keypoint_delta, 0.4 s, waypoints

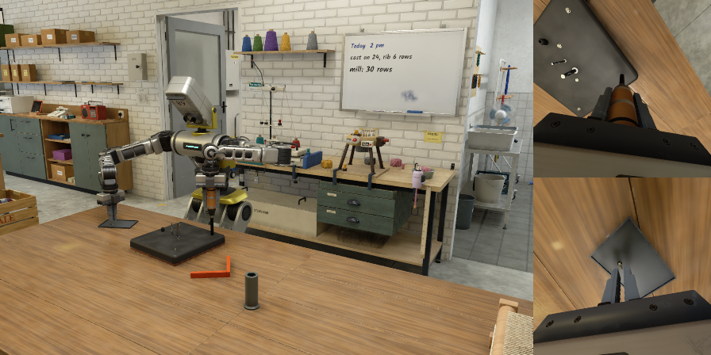R -687 629 1813, 0 100 -1, 58 1 81, 8. L -213 496 1600, 0 100 -1, 100 0 2, 35. Base. Camera 666, 0 24 97, 100 0 0

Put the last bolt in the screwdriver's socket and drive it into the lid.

R500523496500500496502500505 L494470501489501501509500501 B500500500
